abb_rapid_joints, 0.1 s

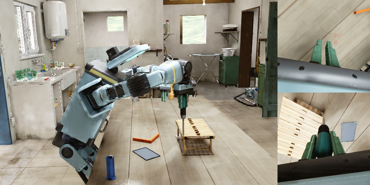R joints 144 47 -99 92 -73 99 94, 533 -284 1051, 0 -1 -100, -76 -66 1, 31. L joints 132 63 -97 112 -70 77 -3, 470 253 959, 0 -34 -94, -77 -60 22, 10. Torso joints 375. Base. Camera 319 -1681 1416, -2 98 -20, 100 1 -3
T_ROB_R: MoveAbsJ [143.7,46.9,-98.5,91.5,-73.2,99.0,93.8], vmax, fine, tool0;
T_ROB_R: g_MoveTo 31.0;
T_ROB_L: MoveAbsJ [132.3,62.9,-97.4,111.8,-69.6,76.7,-2.7], vmax, fine, tool0;
T_ROB_L: g_MoveTo 10.2;
Set_torso [374.5];
Set_base [0.0,0.0,0.0];

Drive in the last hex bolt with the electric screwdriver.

T_ROB_R: MoveAbsJ [143.6,47.0,-98.5,91.6,-73.4,98.9,93.7], vmax, fine, tool0;
T_ROB_R: g_MoveTo 0.0;
T_ROB_L: MoveAbsJ [132.3,62.9,-97.4,111.9,-69.6,76.7,-2.7], vmax, fine, tool0;
